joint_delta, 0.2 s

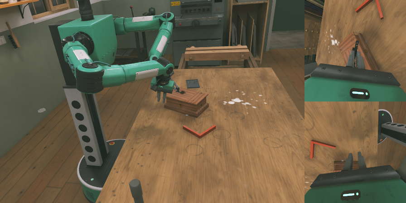R joints 86 56 -98 111 -81 76 147, 502 -242 215, -17 21 -96, -98 7 19, 17. L joints 93 8 -117 109 -135 80 42, 550 -39 190, 63 3 -77, -74 -28 -61, 7. Torso joints 706. Base. Camera 738 -1306 801, -23 85 -48, 97 21 -10

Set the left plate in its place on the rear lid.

R535554432597389487564500 L483566545493592460522494 T494 B500500500
